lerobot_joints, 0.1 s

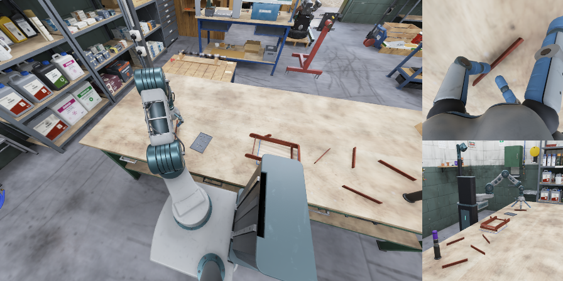R joints 43 20 42 96 0 41 -78, 375 -485 45, 0 0 -100, 96 27 0, 21, tips 0 -19 154, 122 0 140, 0 21 153, -122 0 140. Torso joints 575. Base. Head -75 54. Camera -41 92 778, 15 -57 -81, -97 -26 0
{"j1.pos": 42.9, "j2.pos": 19.6, "j3.pos": 42.1, "j4.pos": 96.5, "j5.pos": 0.1, "j6.pos": 41.4, "j7.pos": -78.4, "grip.pos": 13, "thumb_x.pos": 0.0, "thumb_y.pos": -19.4, "thumb_z.pos": 153.8, "index_x.pos": 122.3, "index_y.pos": 0.0, "index_z.pos": 139.8, "middle_x.pos": 0.0, "middle_y.pos": 21.1, "middle_z.pos": 153.1, "ring_x.pos": -122.3, "ring_y.pos": 0.0, "ring_z.pos": 139.8, "t1.pos": 575.1, "forward.pos": 0.0, "left.pos": 0.0, "turn_left.pos": 0.0, "pan.pos": -75.0, "tilt.pos": 54.0}

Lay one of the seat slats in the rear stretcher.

{"j1.pos": 43.0, "j2.pos": 19.6, "j3.pos": 42.1, "j4.pos": 96.4, "j5.pos": 0.1, "j6.pos": 41.4, "j7.pos": -78.4, "grip.pos": 0, "thumb_x.pos": 0.0, "thumb_y.pos": -9.4, "thumb_z.pos": 148.8, "index_x.pos": 115.3, "index_y.pos": 0.0, "index_z.pos": 145.8, "middle_x.pos": 0.0, "middle_y.pos": 4.1, "middle_z.pos": 145.1, "ring_x.pos": -115.3, "ring_y.pos": 0.0, "ring_z.pos": 145.8, "t1.pos": 575.1, "forward.pos": 0.0, "left.pos": 0.0, "turn_left.pos": 0.0, "pan.pos": -75.0, "tilt.pos": 54.0}
